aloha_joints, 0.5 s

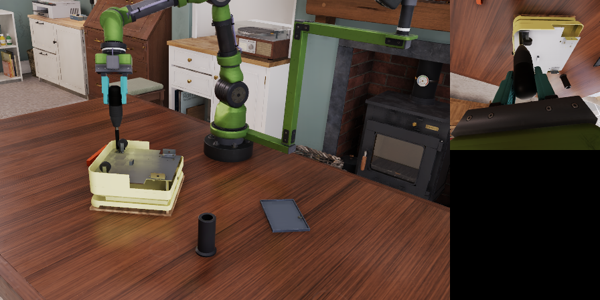R joints 18 7 -9 102 2 80 -108, 381 -100 1000, 24 29 -93, -76 65 1, 37. Camera 1057 870 1362, -70 -59 -40, -66 75 5
[0.313, 0.126, -0.162, 1.789, 0.034, 1.390, -1.883, 0.40]

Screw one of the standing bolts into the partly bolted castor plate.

[0.312, 0.128, -0.162, 1.799, 0.041, 1.372, -1.880, 0.00]
